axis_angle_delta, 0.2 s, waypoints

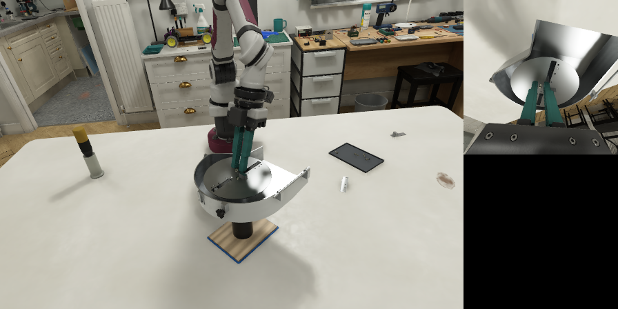R 430 36 208, 23 -22 -95, 67 74 -1, 12. Camera 993 50 613, -83 -4 -56, 1 100 -9

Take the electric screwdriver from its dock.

position: -0.1 -0.2 1.6; rotation: 0.00 -0.04 -1.00 1.0
